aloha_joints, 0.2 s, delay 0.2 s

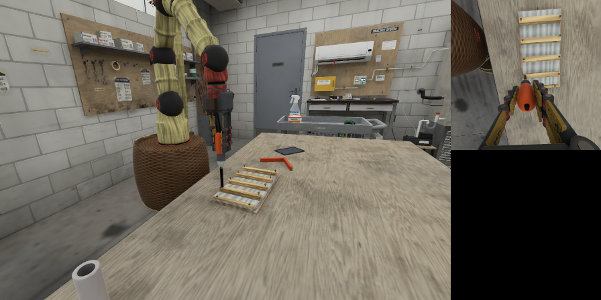R joints 30 -6 29 112 1 45 65, 405 -211 948, 2 0 -100, 100 -8 2, 34. Torso joints 141. Base. Camera 712 -817 1141, -41 86 -29, 91 42 -3
[0.518, -0.112, 0.505, 1.948, 0.010, 0.784, 1.127, 0.25, 0.141, 0.000, 0.000, 0.000]

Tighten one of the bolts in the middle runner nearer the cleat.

[0.478, -0.026, 0.479, 1.864, -0.039, 0.898, 1.201, 0.18, 0.141, 0.000, 0.000, 0.000]
